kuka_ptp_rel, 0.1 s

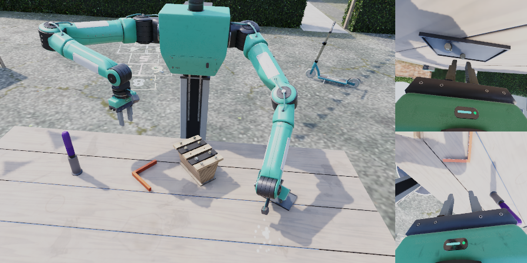R joints 96 56 -106 122 -93 79 5, 483 -250 1011, 0 0 -100, 87 -50 0, 37. L joints 69 24 -110 40 -95 104 163, 597 420 796, -62 44 -65, -58 -81 1, 22. Torso joints 712. Base. Camera 1412 95 1659, -81 -4 -59, -7 100 4

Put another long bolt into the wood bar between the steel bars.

L: PTP_REL {A1 -0.29, A2 -0.22, A3 0.00, A4 -0.39, A5 -0.04, A6 -0.22, A7 -0.07}
